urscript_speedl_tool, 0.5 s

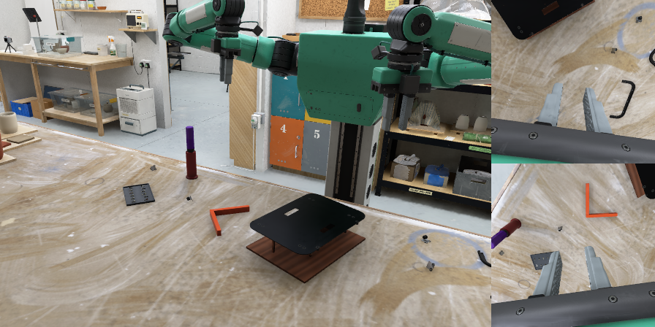R -59 219 1205, -6 100 -1, 38 1 -93, 30. L 327 248 834, 0 100 0, 99 0 12, 27. Base. Camera 650, 0 38 92, 100 -1 0

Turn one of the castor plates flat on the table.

speedl(in_tool([-0.048, -0.033, 0.140, 0.11, -0.11, 1.15]), a=5) # right
rq_move(185) # right
speedl(in_tool([-0.092, 0.112, 0.116, 0.00, 0.00, -1.17]), a=5) # left
rq_move(191) # left
set_base([0.000, 0.000, 0.000])
